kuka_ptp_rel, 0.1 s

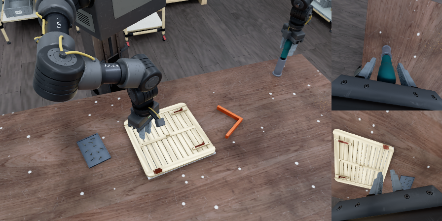R joints 93 39 -116 119 -68 -10 -18, 430 -268 203, 0 -1 -100, 10 -100 1, 22. L joints 83 45 -120 40 -61 23 -28, 560 603 158, 0 0 -100, 86 -50 1, 60. Torso joints 855. Base. Camera 892 -687 1007, -44 51 -74, 75 67 1

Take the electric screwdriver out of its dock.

L: PTP_REL {A1 -0.15, A2 -0.07, A3 -0.03, A4 -0.19, A5 0.12, A6 0.09, A7 -0.03}
